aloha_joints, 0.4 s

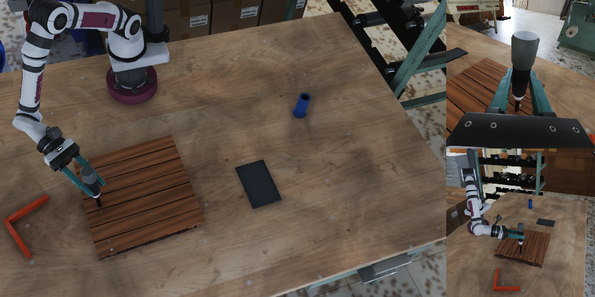R joints 51 45 107 63 84 5, 444 -183 173, 81 50 -30, 53 -85 0, 29. Camera 1003 -117 1210, -47 24 -85, 32 94 8
[0.888, 0.791, 1.861, 1.103, 1.468, 0.089, 0.37]

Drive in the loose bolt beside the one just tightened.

[0.888, 0.811, 1.856, 1.109, 1.469, 0.073, 0.00]
